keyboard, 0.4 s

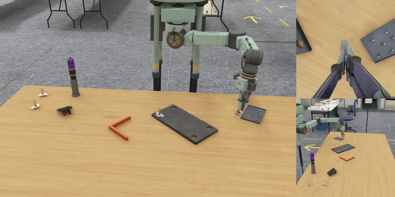R 438 697 1133, -11 99 -10, 91 14 38, 0. Base. Camera 788, 0 50 87, 100 1 0

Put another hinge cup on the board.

> a82 r3 s38 q8 j4
